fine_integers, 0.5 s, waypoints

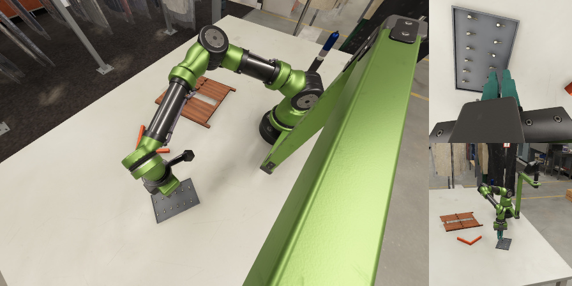R 192 449 44, -1 0 -100, 99 -13 -1, 9. Camera 19 448 528, 28 -38 -88, -80 -59 0
19193,44878,4365,-23545,-20720,36,946

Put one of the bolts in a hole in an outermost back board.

16754,43744,4727,-16556,-26392,-107,973
